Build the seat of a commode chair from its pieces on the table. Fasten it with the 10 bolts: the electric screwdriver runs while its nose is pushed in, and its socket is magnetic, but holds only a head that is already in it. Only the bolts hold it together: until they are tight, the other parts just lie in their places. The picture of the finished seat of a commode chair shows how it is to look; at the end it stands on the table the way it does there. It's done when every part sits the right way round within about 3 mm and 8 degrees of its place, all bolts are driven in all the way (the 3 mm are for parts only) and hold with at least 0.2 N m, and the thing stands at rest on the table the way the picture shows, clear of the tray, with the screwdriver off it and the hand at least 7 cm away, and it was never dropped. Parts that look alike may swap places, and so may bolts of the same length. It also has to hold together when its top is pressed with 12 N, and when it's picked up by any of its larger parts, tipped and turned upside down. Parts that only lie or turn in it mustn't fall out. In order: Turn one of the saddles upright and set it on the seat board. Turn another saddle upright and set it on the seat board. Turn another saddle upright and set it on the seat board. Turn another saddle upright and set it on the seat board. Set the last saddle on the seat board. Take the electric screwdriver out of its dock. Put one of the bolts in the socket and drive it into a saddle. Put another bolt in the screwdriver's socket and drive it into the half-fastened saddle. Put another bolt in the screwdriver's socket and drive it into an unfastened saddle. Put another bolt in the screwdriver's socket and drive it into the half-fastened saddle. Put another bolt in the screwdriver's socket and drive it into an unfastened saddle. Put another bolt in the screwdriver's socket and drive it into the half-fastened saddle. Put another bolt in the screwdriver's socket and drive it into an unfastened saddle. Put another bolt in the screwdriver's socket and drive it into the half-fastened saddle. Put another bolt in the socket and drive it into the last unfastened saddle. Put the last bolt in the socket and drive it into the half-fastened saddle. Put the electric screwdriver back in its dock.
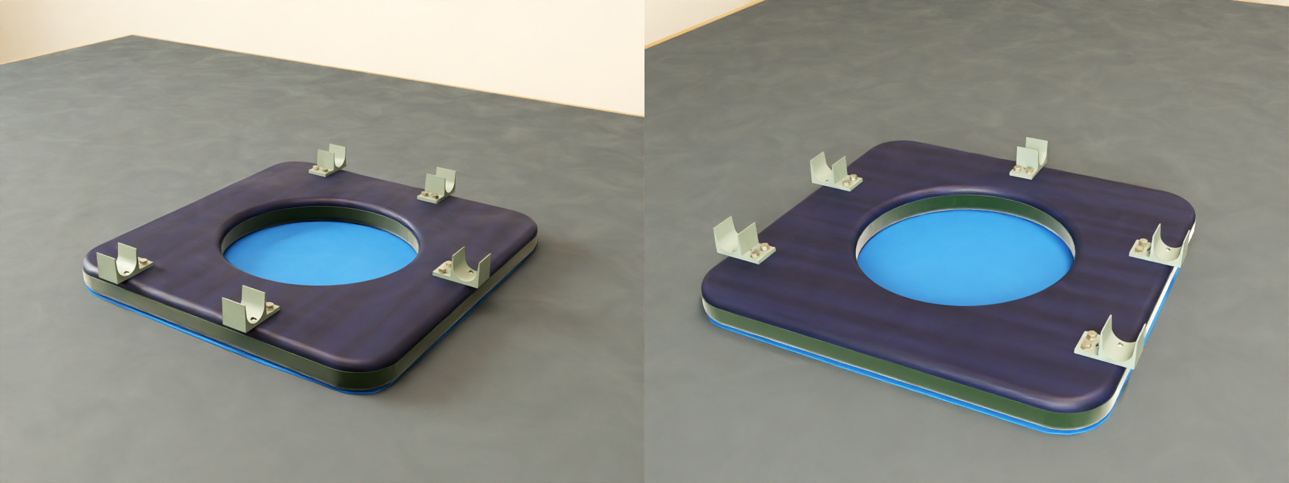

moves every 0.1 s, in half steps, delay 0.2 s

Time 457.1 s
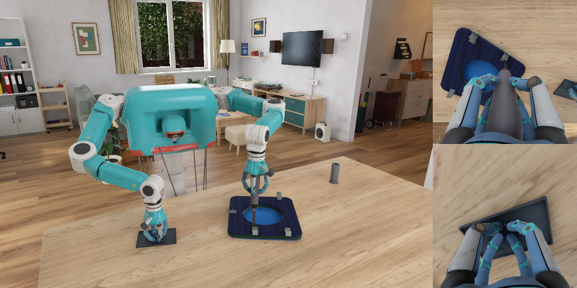C518 R440671488500600500447500585014t500486623i514500623m500513623r486500623e374597509 L533626493499600502470501405022t500517622i518500622m500482622r483500622e559568561

Lt499470477i459497462m498543458r543497457
Lt499470477i459497462m498543458r543497457
Rt500502500i498500500m500499500r502500500 Lt499470477i459497462m498543458r543497457
Rt500505500i495500500m500496500r505500500 Lt499470477i459497462m498543458r543497458
Lt499470477i459497462m498543458r543497458
Rt500505500i495500500m500495500r505500500 Lt499470477i459497462m498543458r543497457
Rt500505500i495500500m500495500r505500500 Lt499470477i459497462m498543458r543497457
Rt500505500i495500500m500495500r505500500 Lt499470477i459497462m498543458r543497457
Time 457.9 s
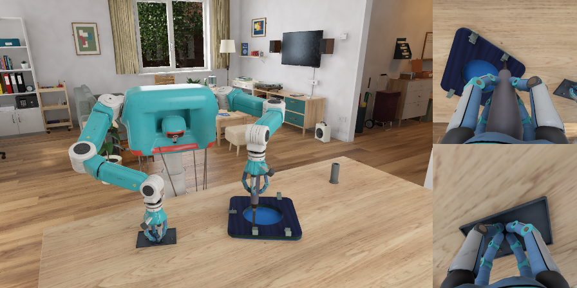C518 R440671488500600500447500585007t500490623i510500623m500511623r490500623e374597509 L533626493499600502470501405022t500517622i518500622m500482622r483500622e559568561

R498492501t500505500i494500500m500495500r506500500 Lt499470477i459497462m498543458r543497458
R498498501t500503498i495500498m500496498r505500498 Lt499470477i459497462m498543458r543497458
Rt500513492i482500489m500482489r519500488 Lt499470477i459497462m498543458r543497458
Rt500521486i472500478m500471479r529500478 Lt499470477i459497462m498543458r543497457
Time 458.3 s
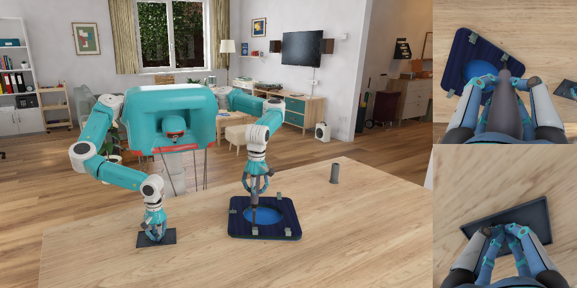C518 R440671488500600500447500585001t500493624i507500624m500508624r492500625e374596509 L533626493499600502470501405022t500517622i518500622m500482622r483500622e559568561

Rt500524483i468500473m500467473r533500472 Lt499470477i459497462m498543458r543497457
R498490501m500468474 L498496501t499470477i459497462m498543458r543497457
R498478501t500522484 L498498501t499470477i459497462m498543458r543497458
R498468501r532500473 L500500503t499470477i459497462m498543458r543497458
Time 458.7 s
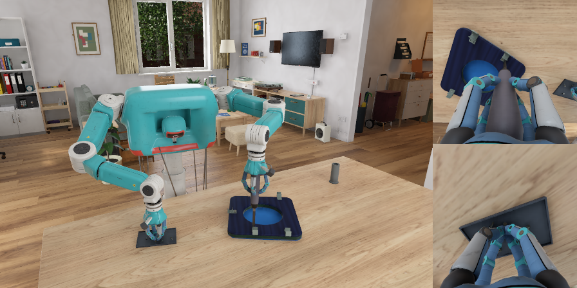C518 R440671488500600500447500585000t500496623i505500623m500506623r494500624e374597509 L533626493499600502470501405022t500517622i518500622m500482622r483500622e559568561

R500466503 L500500503t499470477i459497462m498543458r543497457
R498468501 L500498503t499470477i459497462m498543458r543497457
R498474501 L498500504t499470477i459497462m498543458r543497457
R501484502 Lt499470477i459497462m498543458r543497458
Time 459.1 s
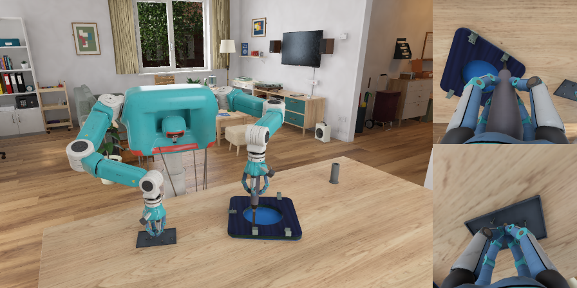C518 R440666488500600500447500585000t500496623i504500623m500506623r494500624e373594508 L533627493499600502470501405022t500517622i518500622m500482622r483500622e559569561

R501492502 L500500503t499470477i459497462m498543458r543497458
Lt499470477i459497462m498543458r543497458
Lt499470477i459497462m498543458r543497458
Lt499470477i459497462m498543458r543497458
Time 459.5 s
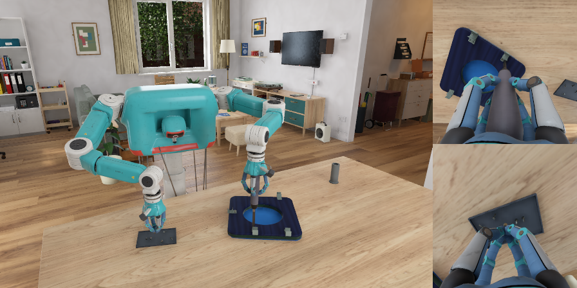C518 R440663488500600500447500585000t500496623i504500623m500506623r494500624e372592507 L532627493499600501470501405022t500517622i518500622m500482622r483500622e559569561

Lt499470477i459497462m498543458r543497458
Lt499470477i459497462m498543458r543497458
Lt499470477i459497462m498543458r543497458
Lt499470477i459497462m498543458r543497458
Lt499470477i459497462m498543458r543497458
Lt499470477i459497462m498543458r543497458
Lt499470477i459497462m498543458r543497458
Lt499470477i459497462m498543458r543497458
Lt499470477i459497462m498543458r543497457
Lt499470477i459497462m498543458r543497457
R502498503502510499500e502496499 Lt499470477i459497462m498543458r543497458
R511498504504532495500 L500504500t499470477i459497462m498543458r543497458
R518498507504556489500 L500506500t499470477i459497462m498543458r543497458
R522498509506572488500 L501506502t499470477i459497462m498543458r543497458
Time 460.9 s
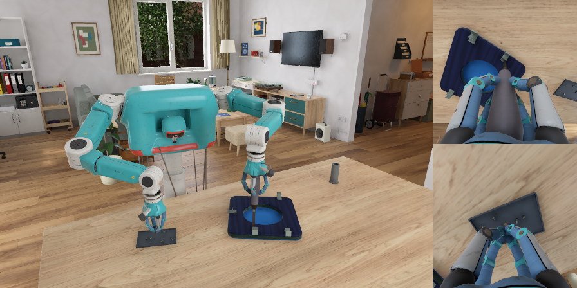C518 R441663488502600501456500590000t500496623i504500623m500506623r494500624e373592507 L532627493499600501470501405022t500517622i518500622m500482622r483500622e559569561

R524498509510580487500 L501506504t499470477i459497462m498543458r543497458
R527498510513582488500 L501508504t499470477i459497462m498543458r543497458
R527498510516584488500 Lt499470477i459497462m498543458r543497458
R526498508519584489500 L500506503t499470477i459497462m498543458r543497458
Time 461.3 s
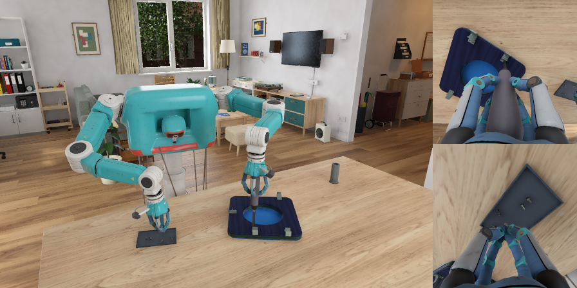C518 R446663490512599504506495600000t500496623i504500623m500506623r494500624e372596509 L533628493499600501470501405022t500517622i518500622m500482622r483500622e559569560

R526498508522584489500 L498506501t499470477i459497462m498543458r543497458
R526498508524582492500 Lt499470477i459497462m498543458r543497457
R526500508527582493500 Lt499470477i459497462m498543458r543497457
R526500508528582491500 L501506502t499470477i459497462m498543458r543497458
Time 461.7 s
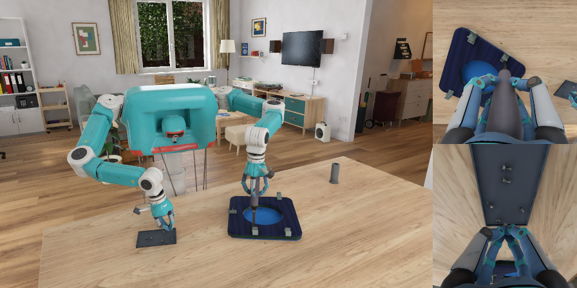C518 R452663492523597508563479575000t500496623i504500623m500506623r494500624e372602512 L532628493499600501470501405022t500517622i518500622m500482622r483500622e559569560

R524498509530580493500 Lt499470477i459497462m498543458r543497458
R524498509534580495500 L500506503t499470477i459497462m498543458r543497457
R527500510536580495500e506524515 Lt499470477i459497462m498543458r543497457
R526500508538578494500 Lt499470477i459497462m498543458r543497458
